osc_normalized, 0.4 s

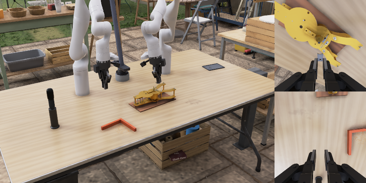R 372 -311 180, 0 0 -100, 100 1 0, 19. L 428 14 156, 13 12 -98, -63 78 1, 11. Camera 1775 -952 876, -77 47 -44, 52 85 -1

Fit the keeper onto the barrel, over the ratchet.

[0.000, 0.000, 0.000, 0.000, 0.000, 0.000, 0.55, 0.042, -0.079, -0.076, -0.097, 0.168, -0.671, 0.99]
